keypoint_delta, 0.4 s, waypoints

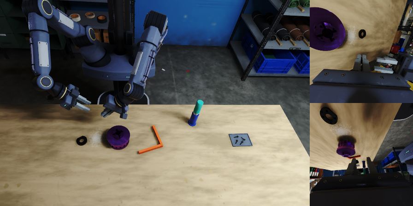R -266 819 632, 70 71 5, -6 0 100, 32. L -179 833 597, -64 77 -4, -76 -64 -8, 4. Base. Camera 987, 6 77 63, 100 -8 0

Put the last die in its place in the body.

R434508549501501499501501499 L506480435600562502599540508 B500500500
